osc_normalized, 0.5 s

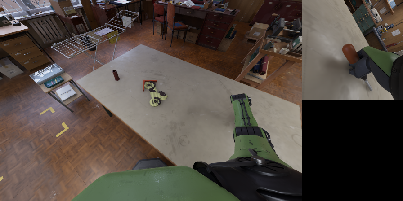R 354 -641 775, -27 10 -96, -38 -92 1, 5, tips 16 43 123, 23 64 122, 7 62 124, -10 44 57. Base. Head -5 54. Camera 123 -7 1446, 59 -5 -81, -9 -100 0

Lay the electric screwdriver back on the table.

[0.000, 0.000, 0.000, 0.000, 0.000, 0.000, 0.77, 0.001, -0.018, 0.002, 0.002, 0.023, 0.004, 0.003, 0.018, 0.000, 0.000, 0.000, -0.008, 0.000, 0.000, 0.000, 0.000, 0.000]
